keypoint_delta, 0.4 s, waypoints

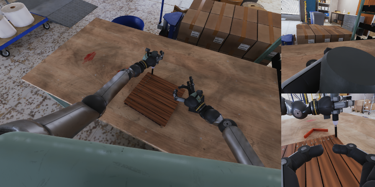R 212 611 406, -64 3 76, 76 1 64, 14, tips 0 -17 129, 23 103 129, 0 15 130, -23 103 129. L 134 569 667, 74 -4 68, 68 -3 -74, 0, tips 0 2 139, 23 31 53, 0 17 77, -23 34 48. Base. Camera 769, 0 86 52, 100 0 0

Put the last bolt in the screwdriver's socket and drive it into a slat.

R500500500t500500500i500501499m500500500 L502510500499500501499500501t500488496i497459468m503471442r503454471 B500500500
